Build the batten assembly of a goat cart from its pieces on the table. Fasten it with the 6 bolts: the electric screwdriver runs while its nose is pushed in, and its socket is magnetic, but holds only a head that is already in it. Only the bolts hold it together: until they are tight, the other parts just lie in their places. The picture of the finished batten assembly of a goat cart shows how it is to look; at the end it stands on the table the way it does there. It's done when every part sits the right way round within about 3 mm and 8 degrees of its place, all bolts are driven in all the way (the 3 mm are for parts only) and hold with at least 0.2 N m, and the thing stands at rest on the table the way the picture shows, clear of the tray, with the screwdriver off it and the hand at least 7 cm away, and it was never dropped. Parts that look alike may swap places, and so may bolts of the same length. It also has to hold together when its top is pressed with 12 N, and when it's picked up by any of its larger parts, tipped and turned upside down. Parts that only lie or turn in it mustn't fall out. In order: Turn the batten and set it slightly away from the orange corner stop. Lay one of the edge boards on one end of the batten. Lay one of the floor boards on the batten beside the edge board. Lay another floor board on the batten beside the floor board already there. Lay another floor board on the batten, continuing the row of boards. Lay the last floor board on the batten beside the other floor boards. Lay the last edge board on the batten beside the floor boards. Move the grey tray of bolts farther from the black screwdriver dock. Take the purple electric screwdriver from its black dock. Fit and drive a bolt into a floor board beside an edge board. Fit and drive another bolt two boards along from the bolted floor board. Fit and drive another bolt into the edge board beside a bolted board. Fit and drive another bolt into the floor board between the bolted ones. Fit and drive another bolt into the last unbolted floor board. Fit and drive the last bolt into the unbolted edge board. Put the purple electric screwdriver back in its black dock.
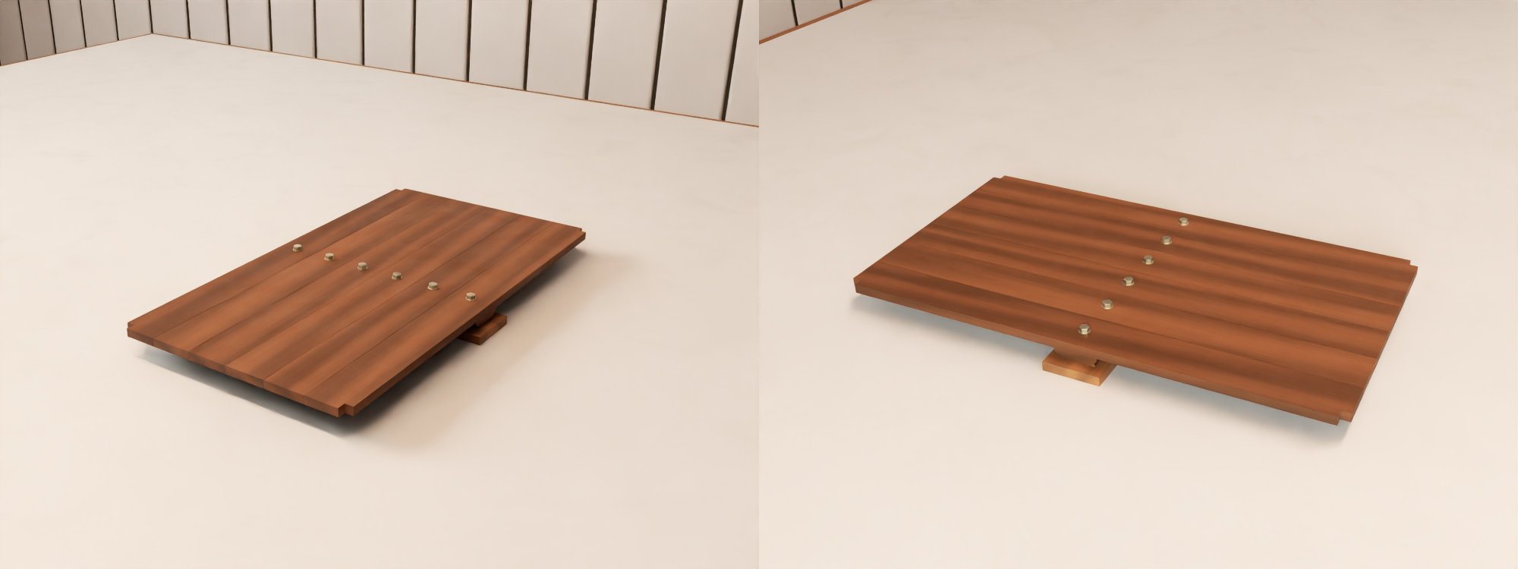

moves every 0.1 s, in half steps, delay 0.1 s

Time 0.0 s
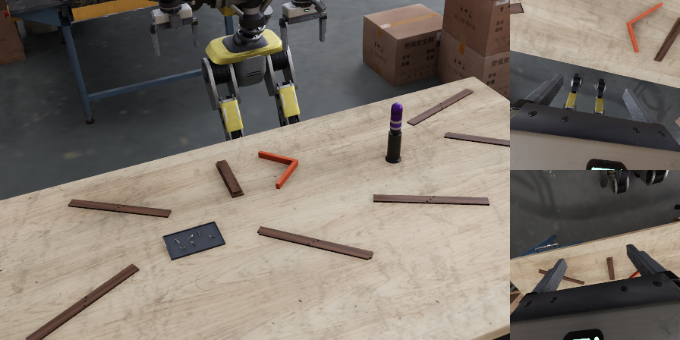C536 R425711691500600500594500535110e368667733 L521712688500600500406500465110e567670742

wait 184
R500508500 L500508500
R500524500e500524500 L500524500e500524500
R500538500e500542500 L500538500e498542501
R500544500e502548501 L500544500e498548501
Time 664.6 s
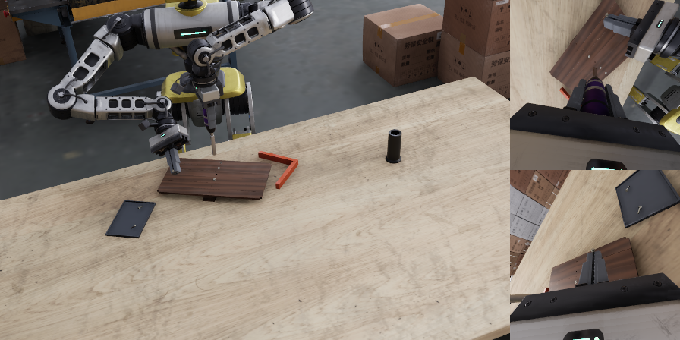C536 R426773622530544415410543491002e342730656 L451739629501600500466500594033e514669660

R566492555449430532500e511486487
R564496547454436529500
R557498528464450522500
R548500510477468514500
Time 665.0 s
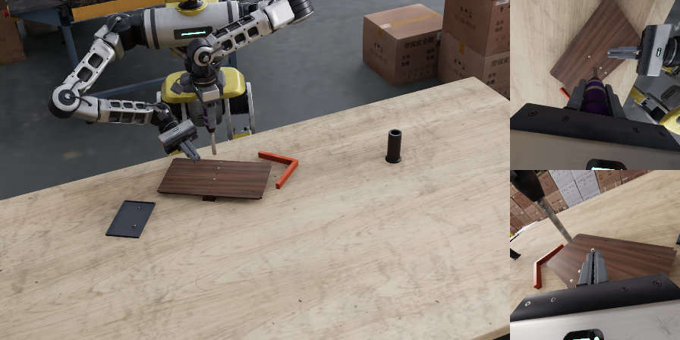C536 R441771633563525426423509437002e345727652 L451739629501600500466500594033e514669660

R537500490489486507500
R524500481
R515500486
R507500494
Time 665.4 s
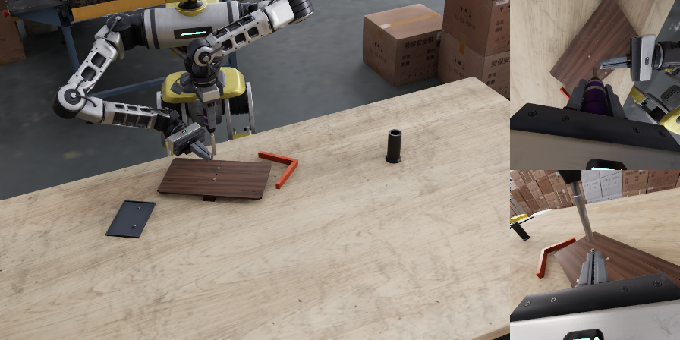C536 R448771631569523431429500429002e349726650 L451739629501600500466500594033e514669660

R501498498500500500500
hold
R500500500
hold
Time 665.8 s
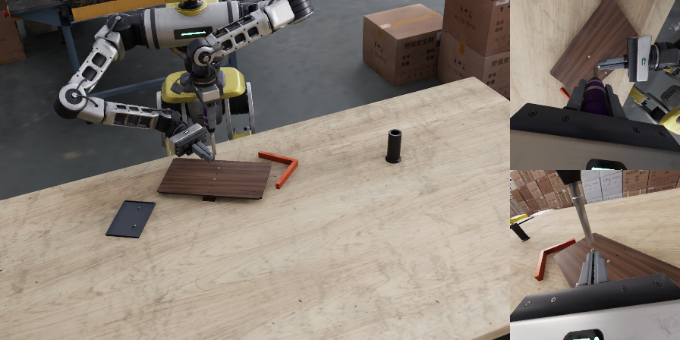C536 R449771631569523431429500429002e349726650 L451739629501600500466500594033e514669660

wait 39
R503498497
R507496494
R508494492
R509494494
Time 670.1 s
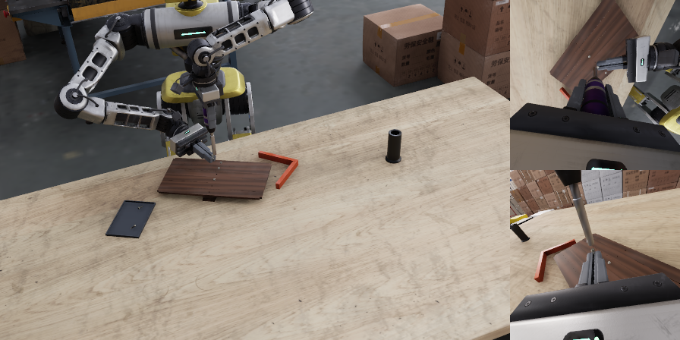C536 R450771630569523431429500429002e350726649 L451739629501600500466500594033e514669660

R507496494
R505496497
R502494499
R501494502
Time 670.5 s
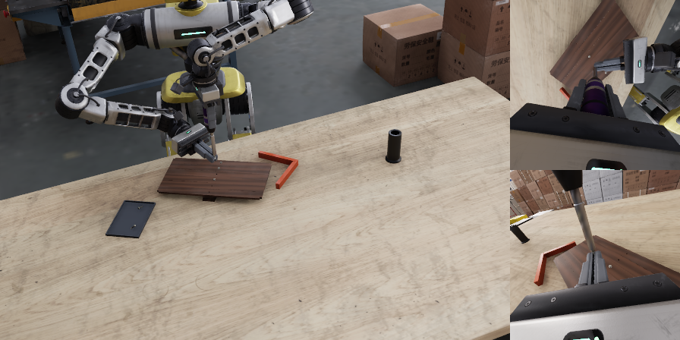C536 R451770629569523431429500429002e351725649 L451739629500600500466500594033e514669660

R500496500
R500496500
R500496500
hold
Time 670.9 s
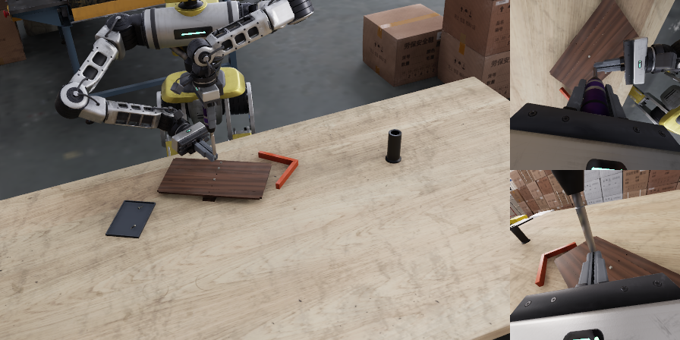C536 R451769629569523431429500429002e351725648 L451739629500600500466500594033e514669660

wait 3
R501498502
R499498502e503494497
R498498501
R498498499
R499498496
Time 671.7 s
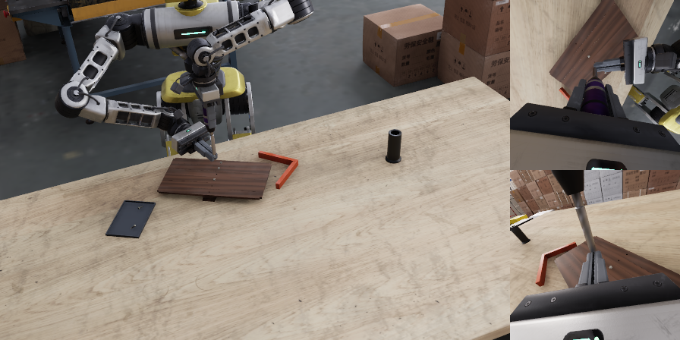C536 R451769629569523431429500429002e351724648 L451739629500600501466499594033e514669660

hold
R501498498
R502500499
R502498501
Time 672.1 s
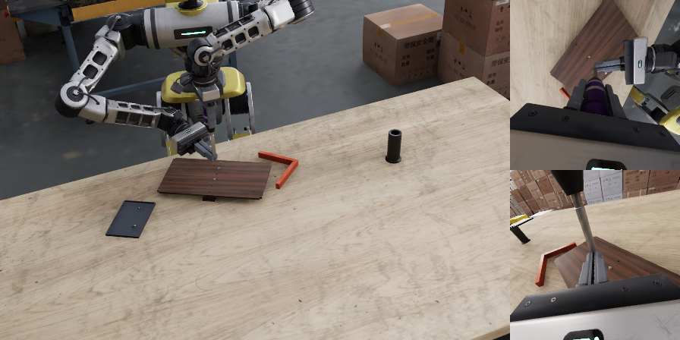C536 R451769629569523431429500429002e351724648 L451739629500600500466500594033e514669660

R501498504
R499498504
hold
R500498500
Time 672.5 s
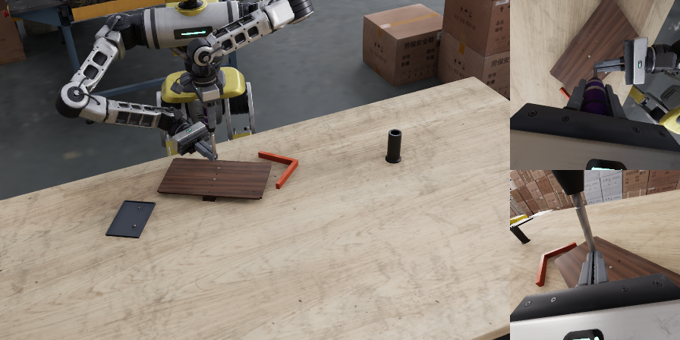C536 R451769629569523431429500429002e351724648 L451739629500600501466500594033e514669660

R499498498
hold
hold
hold
L500500500
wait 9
L500500500500496500500
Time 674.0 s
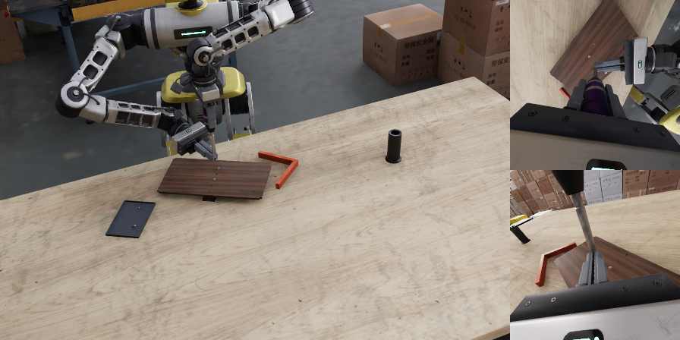C536 R451769629569523431429500429002e351724648 L451739629500600500466500594033e514669660

L500500500500488500500
L500500500500478500500
L500500500500474500500
L500500500500472500500
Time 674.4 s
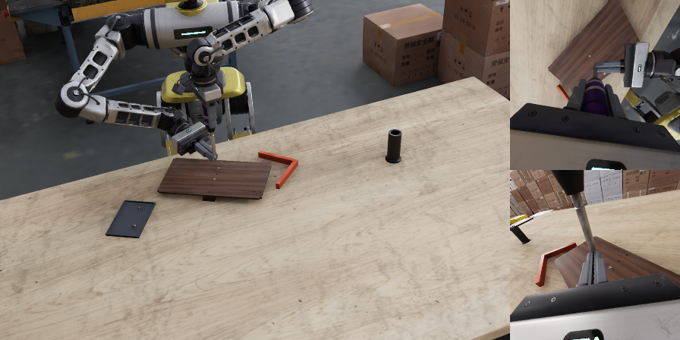C536 R451769629569523431429500429001e351724648 L451739629500600500453500588033e514668660

L502500501500470500500e497488505
L502500501500472500500
L500500500500478500500
L500500500499484498500
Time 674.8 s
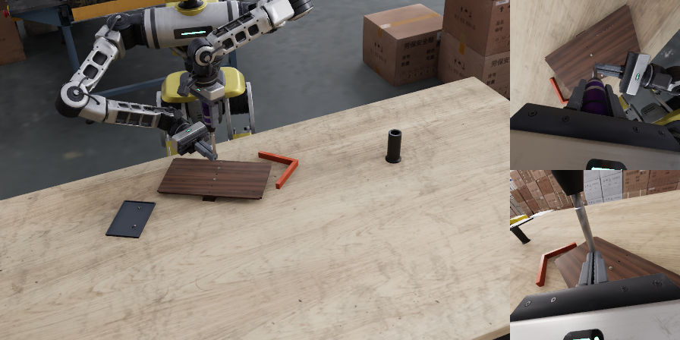C536 R451769629569523431429500429002e351724648 L451739629500600500436500577033e514667661

hold
L500500500500498500500
hold
hold
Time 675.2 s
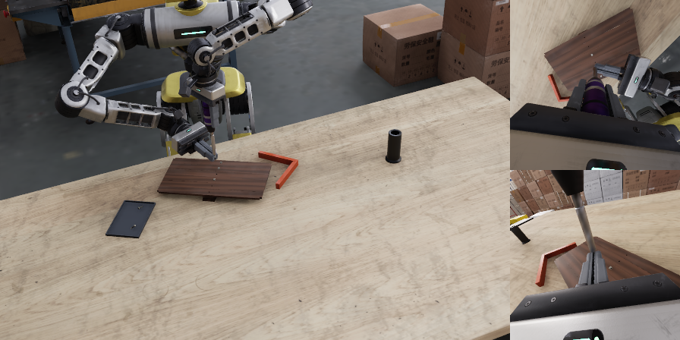C536 R451769629569523431429500429002e351724648 L451739629500600500433500574033e513667661

hold
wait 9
L500500500500506500500
L500500500500514500500
L500498500500522500500
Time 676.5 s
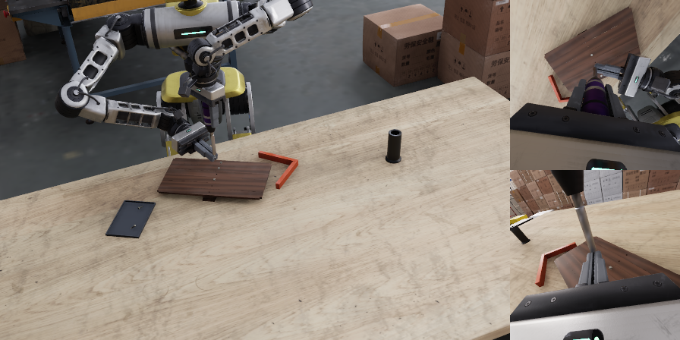C536 R451769629569523431429500429002e351724648 L451739629500600500437500578033e513667660

L500498500500528500500
L500498500500530500500
L500500500500528500500e500502500
L501500502500526500500
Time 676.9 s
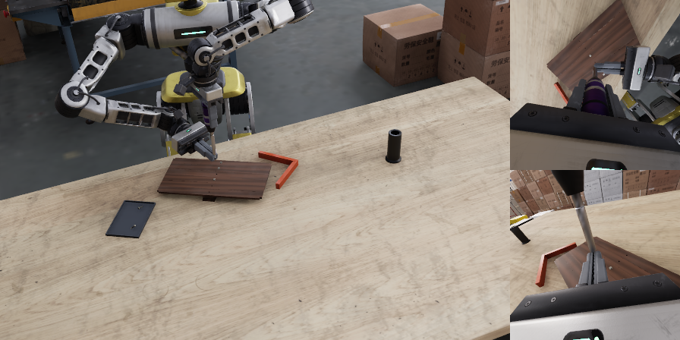C536 R451769629569523431429500429001e351724648 L451739629500600501455500590033e514668660

L501498502500522500500
L500498500500514500500
hold
hold
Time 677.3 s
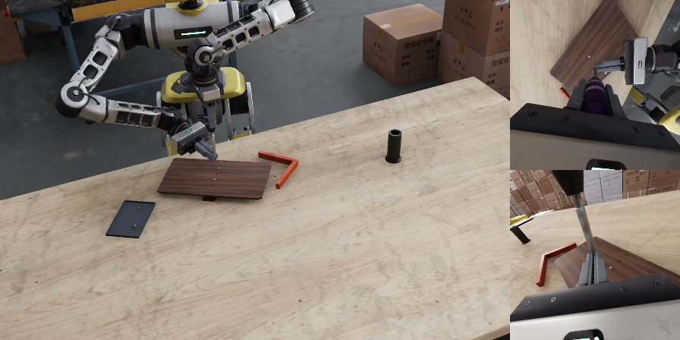C536 R451769629569523431429500429002e351724648 L451739629500600500466500594033e514669660

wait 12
L501498502
hold
L501496502
hold
